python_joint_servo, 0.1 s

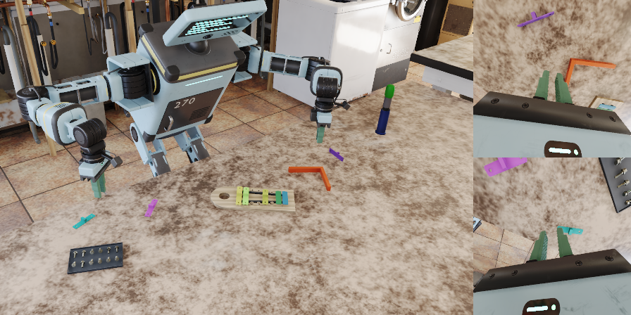R joints 125 99 -92 116 -90 91 -24, 358 -524 95, 0 0 -100, 65 -76 0, 20. L joints 114 46 -75 96 85 -100 97, 550 268 113, 0 0 -100, 75 -66 0, 14. Torso joints 325. Base. Camera 1480 -896 915, -66 54 -53, 62 78 3
right.servo_j([2.188, 1.723, -1.599, 2.017, -1.565, 1.590, -0.413])
right.gripper.move(0.020)
left.servo_j([1.998, 0.811, -1.306, 1.670, 1.492, -1.746, 1.688])
left.gripper.move(0.014)
torso.move(0.325)
base.move(0.000, 0.000, 0.000)

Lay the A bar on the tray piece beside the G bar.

right.servo_j([2.167, 1.751, -1.614, 1.956, -1.579, 1.551, -0.340])
left.servo_j([2.007, 0.812, -1.301, 1.672, 1.497, -1.755, 1.690])
torso.move(0.321)
